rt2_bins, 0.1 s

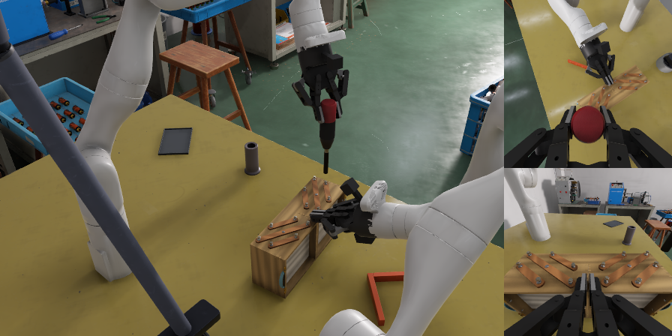R 389 -32 144, -13 92 -37, 99 14 0, 4. L 503 45 339, -20 -46 -87, -91 41 -1, 35. Camera -348 -544 945, 57 56 -60, 68 -73 -4

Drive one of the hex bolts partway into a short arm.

0 128 128 128 128 128 128 234 128 128 125 128 128 128 194
